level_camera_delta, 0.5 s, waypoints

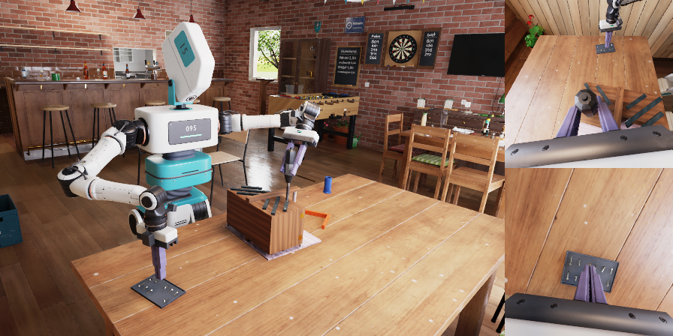R -264 651 943, 4 100 0, 85 -3 -53, 2. L 148 387 1235, -33 82 -47, -83 0 56, 34. Base. Camera 1457, 1 30 96, 100 -4 0

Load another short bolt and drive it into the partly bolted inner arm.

R546458543512516470498 L500505500500500500490 B500500500
